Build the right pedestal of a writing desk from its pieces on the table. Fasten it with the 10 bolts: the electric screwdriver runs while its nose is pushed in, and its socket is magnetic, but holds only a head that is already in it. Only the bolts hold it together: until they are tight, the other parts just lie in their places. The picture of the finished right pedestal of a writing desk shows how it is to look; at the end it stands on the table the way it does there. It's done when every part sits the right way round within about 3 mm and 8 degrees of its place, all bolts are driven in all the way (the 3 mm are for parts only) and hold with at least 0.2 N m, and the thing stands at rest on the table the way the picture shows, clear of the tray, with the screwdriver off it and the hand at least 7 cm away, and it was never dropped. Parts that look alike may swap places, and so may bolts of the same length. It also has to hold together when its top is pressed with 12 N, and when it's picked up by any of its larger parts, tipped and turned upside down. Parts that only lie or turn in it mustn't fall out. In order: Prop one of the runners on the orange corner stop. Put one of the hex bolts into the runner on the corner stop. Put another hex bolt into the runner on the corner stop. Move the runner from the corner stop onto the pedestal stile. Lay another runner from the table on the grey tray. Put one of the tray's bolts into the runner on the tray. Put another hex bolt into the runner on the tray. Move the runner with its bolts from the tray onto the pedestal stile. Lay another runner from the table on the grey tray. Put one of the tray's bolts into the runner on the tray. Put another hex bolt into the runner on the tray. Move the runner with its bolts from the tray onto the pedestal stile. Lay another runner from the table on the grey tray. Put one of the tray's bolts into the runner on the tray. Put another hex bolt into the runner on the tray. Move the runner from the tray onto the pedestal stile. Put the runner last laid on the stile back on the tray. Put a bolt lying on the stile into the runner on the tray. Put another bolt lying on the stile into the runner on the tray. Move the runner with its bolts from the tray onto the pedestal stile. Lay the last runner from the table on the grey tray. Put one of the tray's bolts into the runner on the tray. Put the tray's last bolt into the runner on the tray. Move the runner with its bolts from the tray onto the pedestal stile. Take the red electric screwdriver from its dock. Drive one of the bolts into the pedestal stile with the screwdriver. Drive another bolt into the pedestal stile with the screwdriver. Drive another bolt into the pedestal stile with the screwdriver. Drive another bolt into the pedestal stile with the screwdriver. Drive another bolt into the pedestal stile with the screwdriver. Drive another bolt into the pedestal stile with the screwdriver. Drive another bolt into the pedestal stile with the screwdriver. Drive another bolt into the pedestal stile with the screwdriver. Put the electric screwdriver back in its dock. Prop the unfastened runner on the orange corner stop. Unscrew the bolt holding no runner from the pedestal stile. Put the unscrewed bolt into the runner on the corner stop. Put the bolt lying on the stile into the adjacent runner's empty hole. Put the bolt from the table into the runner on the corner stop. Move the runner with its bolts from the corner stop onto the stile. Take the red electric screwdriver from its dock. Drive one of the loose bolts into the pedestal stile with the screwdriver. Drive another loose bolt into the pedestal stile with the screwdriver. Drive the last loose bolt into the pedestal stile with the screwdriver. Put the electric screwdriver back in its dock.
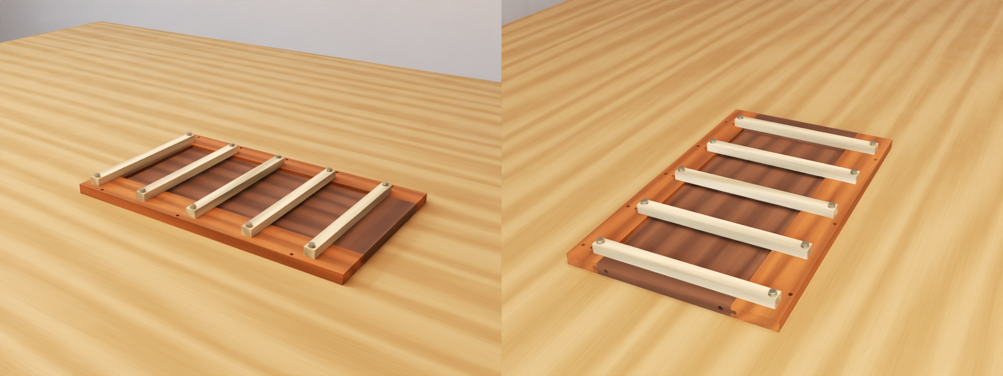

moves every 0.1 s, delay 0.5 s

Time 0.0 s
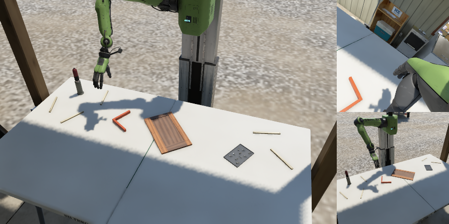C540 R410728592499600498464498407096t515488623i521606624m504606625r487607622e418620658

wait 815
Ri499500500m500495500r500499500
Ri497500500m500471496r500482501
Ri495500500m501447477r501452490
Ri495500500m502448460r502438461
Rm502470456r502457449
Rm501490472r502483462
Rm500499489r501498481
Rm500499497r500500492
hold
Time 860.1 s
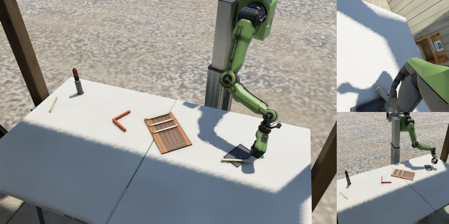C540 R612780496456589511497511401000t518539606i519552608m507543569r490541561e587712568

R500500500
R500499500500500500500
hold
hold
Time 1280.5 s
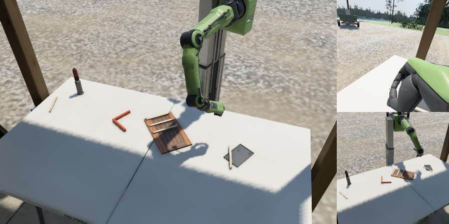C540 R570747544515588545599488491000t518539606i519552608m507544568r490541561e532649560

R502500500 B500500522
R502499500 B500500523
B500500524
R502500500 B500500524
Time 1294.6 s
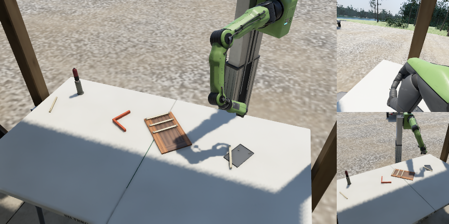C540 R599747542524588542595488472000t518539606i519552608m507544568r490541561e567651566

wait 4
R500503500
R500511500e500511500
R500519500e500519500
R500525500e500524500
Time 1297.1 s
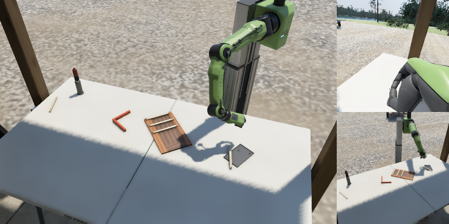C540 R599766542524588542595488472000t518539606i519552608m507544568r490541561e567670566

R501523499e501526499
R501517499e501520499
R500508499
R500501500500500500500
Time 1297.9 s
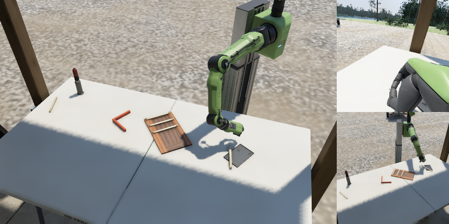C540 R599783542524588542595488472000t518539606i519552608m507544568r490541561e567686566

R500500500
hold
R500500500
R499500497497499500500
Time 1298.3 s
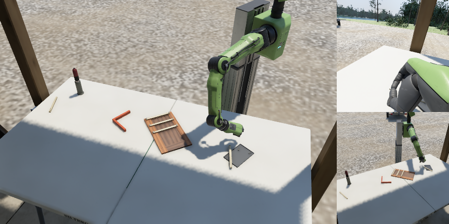C540 R599783542524588542595488472000t518539606i519552608m507544568r490541561e567687566

R498499492494497499500
R497498487490496498500
R496498483487495498500
R496499480485495498500
R496498478483494499500
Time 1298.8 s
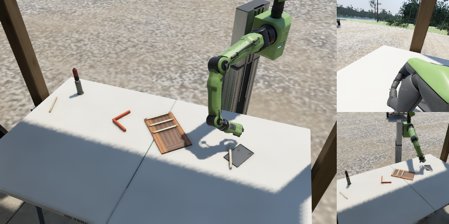C540 R599784542524588541595488472000t518539606i519552608m507544568r490541561e567687566

R496498478483494499500
R496498478483494500500
R497499478483494500500
R496499478482495501500
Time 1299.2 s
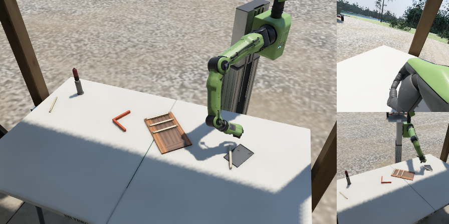C540 R598783535524593528596481481000t518539606i519552608m507544568r490541561e567688566

R495498478482495501500
R495498478483495501500
R496498479483495502500
R496499480483495503500
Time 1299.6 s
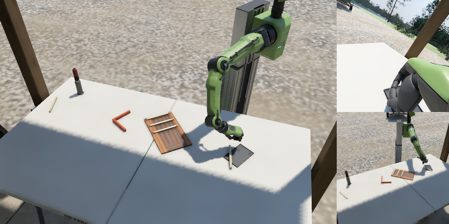C540 R596782524523597506597477495000t518539606i519552608m507544568r490541561e567688566

R495499479482496503500
R494500479482496504500
R495500480483496505500
R495500481483497505500
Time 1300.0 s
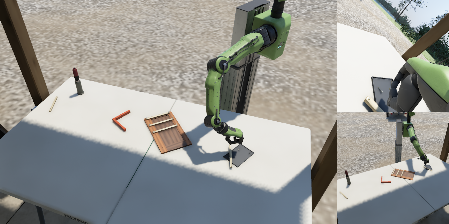C540 R594782514522596482597479509000t518539606i519552608m507544568r490541561e567690567

R495501481483498506500
R495502481483498507500
R495503482483499507500
R495505482484500507500
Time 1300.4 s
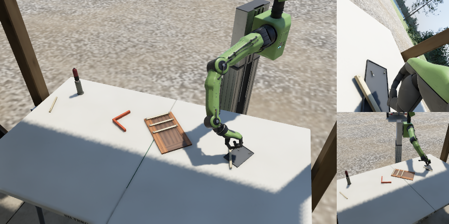C540 R592781504520589459597488520000t518539606i519552608m507544568r490541561e566691568

R495507482484502507500
R496509483485505507500
R497512487488508505500
R498514491491510502500
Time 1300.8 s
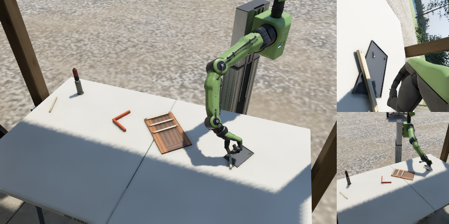C540 R589781495514577438597503525000t518539606i519552608m507544568r490541561e565694570

R499513495494509499500
R500510498497506498500
R500505500499503499500
hold
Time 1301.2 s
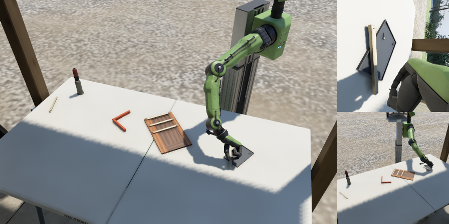C540 R587784486503562422597518518000t518539606i519552608m507544568r490541561e565701573

hold
hold
hold
hold
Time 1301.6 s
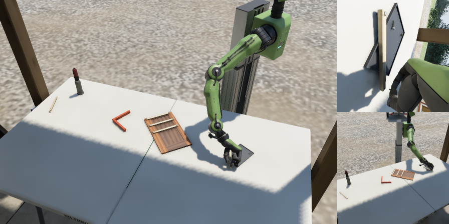C540 R586789484494556418598518505000t518539606i519552608m507544568r490541561e565708577

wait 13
R500501500500501500500
R498502499501503499500
R498503499501504499500
R498504500500503500500
R499503500500502500500
R499502499500502500500
R500501499500502500500
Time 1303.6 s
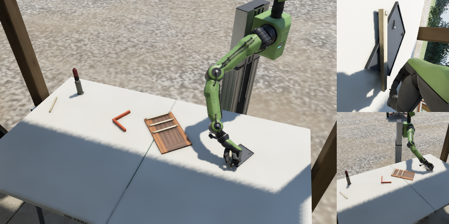C540 R586789484493557418598518504000t518539606i519552608m507544568r490541561e565708577

R500501499
R500501500500501500500
R501501500
R502500500500501500500
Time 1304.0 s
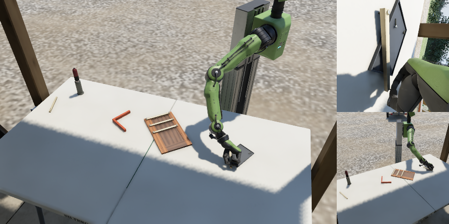C540 R585790484490557418599517500000t518539606i519552608m507544568r490541561e565710578

R501500499
R500500499500501500500
hold
hold
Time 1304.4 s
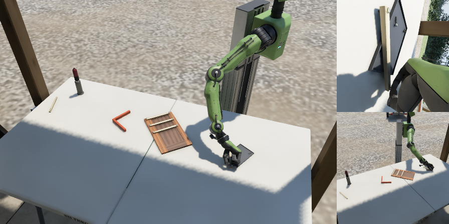C540 R584791484488557419599517497000t518539606i519552608m507544568r490541561e565710578

hold
hold
hold
hold
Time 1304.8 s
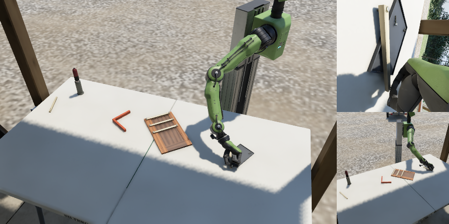C540 R585791483487557419598517496000t518539606i519552608m507544568r490541561e566710578

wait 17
R500500500499499500500
R500500500498497499500
R500500501496495498500
R500500501495494497500
R500500501494494497500
R500500501494495496500
R500500501494496496500
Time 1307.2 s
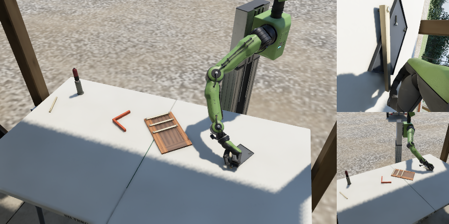C540 R585791484489556418599516498000t518539606i519552608m507544568r490541561e566711578

R499501501494496496500
R499500501494497497500
R499500501494498496500
R500500501494499496500
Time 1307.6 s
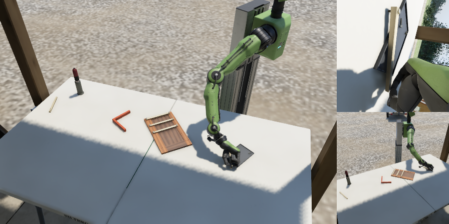C540 R585791484499549413599511505000t518539606i519552608m507544568r490541561e568716579

R500501501494499496500
R500500501496499497500
hold
R500500500499500500500
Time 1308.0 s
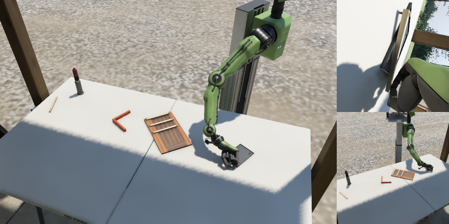C540 R585790484506541409599506509000t518539606i519552608m507544568r490541561e571721580

hold
hold
hold
hold
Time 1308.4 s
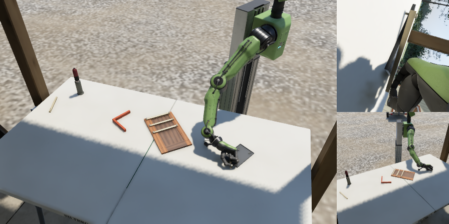C540 R585790484509535407599502510000t518539606i519552608m507544568r490541561e573725580

hold
hold
hold
hold
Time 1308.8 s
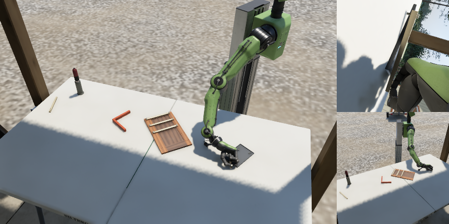C540 R585790484508535407599503510000t518539606i519552608m507544568r490541561e574725580

hold
hold
hold
hold
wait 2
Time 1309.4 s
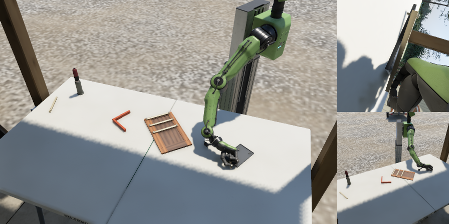C540 R585790484508535407599503510000t518539606i519552608m507544568r490541561e574725580

hold
hold
hold
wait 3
R500500500
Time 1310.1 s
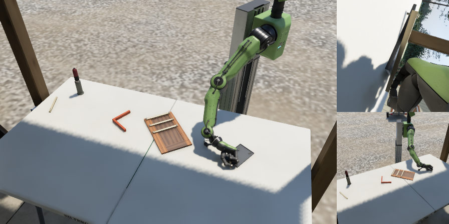C540 R585790484508535407599503510000t518539606i519552608m507544568r490541561e574725580

R500501500
hold
Rt500502499
Rt500501500i500499500
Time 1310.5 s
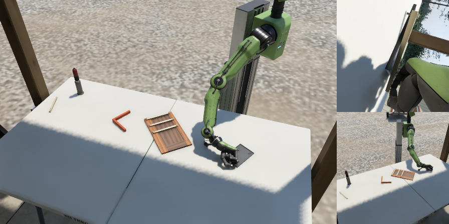C540 R585790484508535407599503510000t518539606i519552608m507544568r490541561e574725580

Rt500499500i500501500
Rt500498500i500502500
Rt500497500i500503500
Rt500499500
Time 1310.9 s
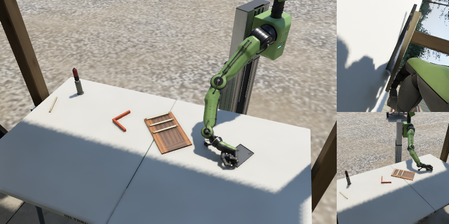C540 R585791484508535407600503510000t518539606i519552608m507544568r490541561e574725580

Rt500501500
hold
hold
R499500500
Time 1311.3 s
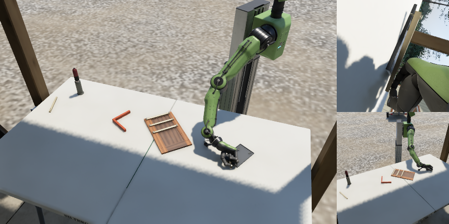C540 R585791484508535407600503510000t518538606i519553608m507544568r490541561e574725580

R499499501
hold
R500500501t500498500i499502500
R500500501
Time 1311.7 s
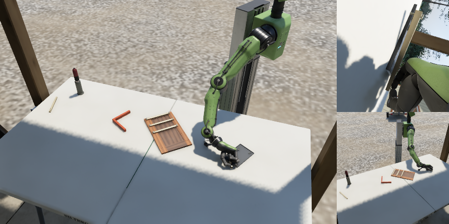C540 R585791484508535407600503510000t518538606i519555608m507544568r490541561e574725580

R500499501500499500500t500497500i499503500
Rt500497500i500504500m500500502r500499502
R500498501m500499504r500499504
R499495500501499500500m499499505
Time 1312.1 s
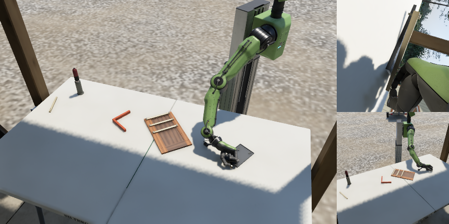C540 R585790485508535407599503510000t518538606i519555608m507544568r490541561e574725580

R499493500501498499500r500500503
R500493500500497499500t500499501m500500502
R500495501
hold
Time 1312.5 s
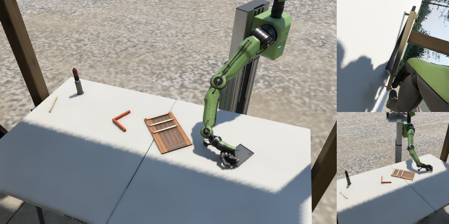C540 R585790485509535407599503511002t518535606i518559608m507544569r490541562e573725580

R501499500m500500501
hold
hold
hold
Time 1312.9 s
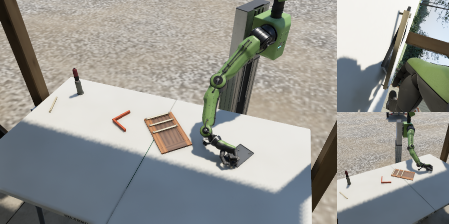C540 R584788485512535407599502514003t518534606i519560608m506543573r490540566e572723579

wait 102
R500499500i499501500
R503494496500499499500
R508489491500499498500t500499500
R517486482500502495500
R525486474501506491500
R532487470503509488500
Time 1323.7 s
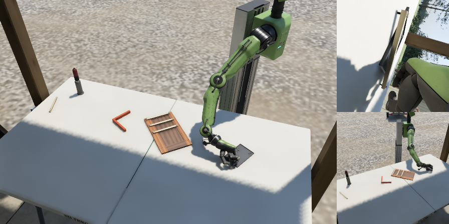C540 R585787485513535407599501514004t518533607i518561608m507543574r490540566e572723579

R535488470503510487500i500501500
R536487471503511486500
R537487472504511485500t500499500
R536486474504510485500
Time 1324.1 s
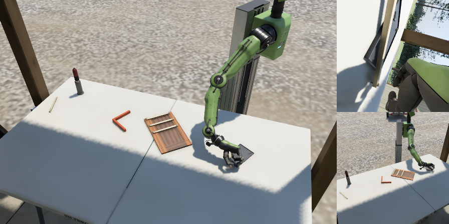C540 R591782478512535407599493511005t517533607i518561608m507543574r490540566e574722576

R535485476504510486500
R534483477504509486500
R534482478504509485500t500499500i500501500
R534481480505508485500
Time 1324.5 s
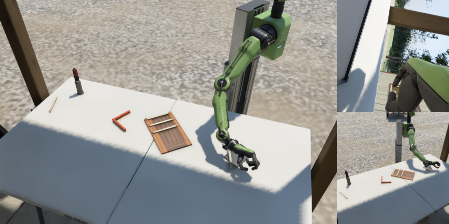C540 R607776465505539408596473494006t517532607i518562608m507543574r490540566e581726573

R534480482505508484500
R533479483505507484500
R533480485506507485500
R530482487506507486500
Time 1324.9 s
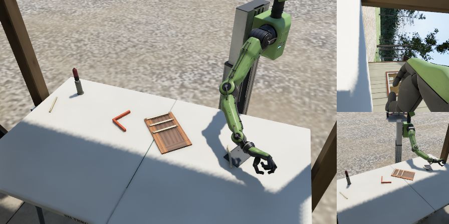C540 R621769454501544410586453478007t517531607i518562608m507543574r490540566e589730569

R527485490506506488500
R520493494505504491500
R512501497504503494500
R506503499
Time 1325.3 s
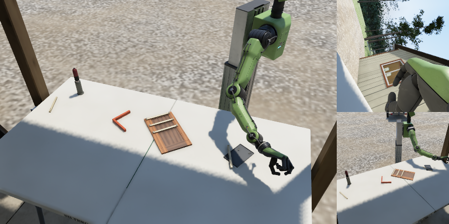C540 R636761447502551414569437464008t517531607i518563608m507543574r490540566e598732565

hold
hold
hold
hold
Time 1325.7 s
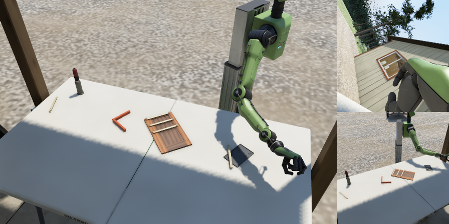C540 R645758444504558418557431454008t517531607i518563608m507543574r490540566e604733562

B498500498
R493500499500501500500 B489500489
R479499499501502500500 B475501474
R464498501502503500500 B466501464
R464496503 B466501465
R487498501 B477501476
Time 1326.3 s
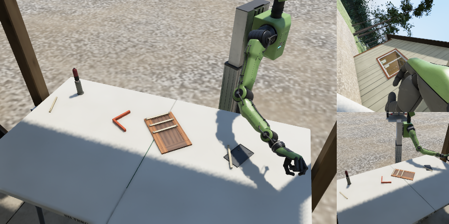C540 R645758444504558418556431454008t517531607i518563608m507543574r490540566e605734563

R517502497500499501500
R538504494499498501500
R537502495499498500500
R521499500
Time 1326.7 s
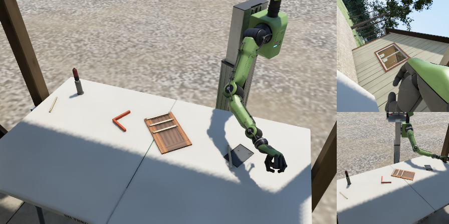C540 R610758454495560420551433447008t517531607i518563608m507543574r490540566e582730577

hold
hold
hold
hold
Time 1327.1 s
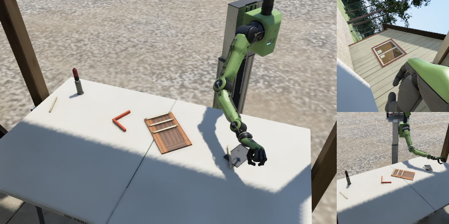C540 R609759457494559419551432447008t517531607i518563608m507543574r490540566e584733579

hold
hold
hold
hold
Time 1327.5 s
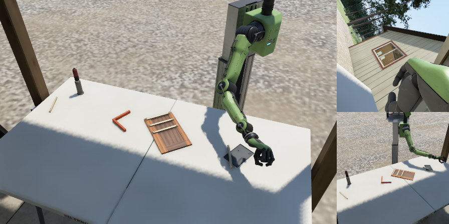C540 R612758458495558419551432448008t517531607i518563608m507543574r490540566e585734579

hold
R498502503502501498500
R495504505505503496500
R493507508508505495500
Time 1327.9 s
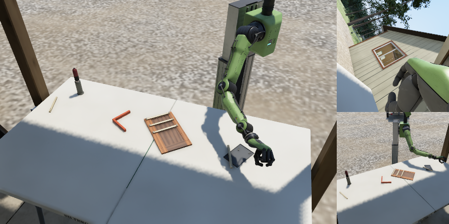C540 R612758458495558419551432448008t517531607i518563608m507543574r490540566e585734579

R492509511511507493500
R491511513512509492500
R490510513512511493500
R490510513511512493500
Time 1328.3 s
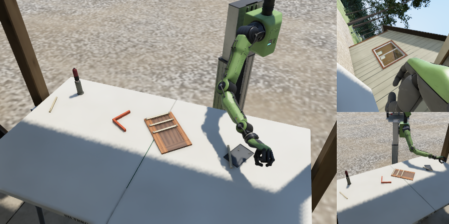C540 R612759458495560420549432445008t517531607i518563608m507543574r490540566e584733580

R491510512511512493500
R493509512510513493500
R494508512510514494500
R493508511509514494500
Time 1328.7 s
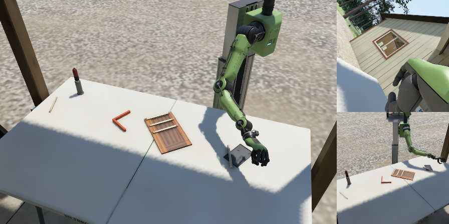C540 R608764463493573432535438430008t517531607i518563608m507543574r490540566e579733583

R493508510509514494500
R494508510508515494500
R494507510508515494500
R495506510508515494500
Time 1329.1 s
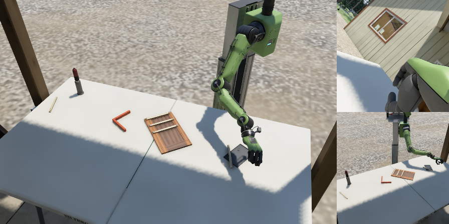C540 R603768469490584446513447416008t517531607i518563608m507543574r490540566e578733584

R495505510507516494500
R494505509507516495500
R493506509507516495500
R494507510506516495500
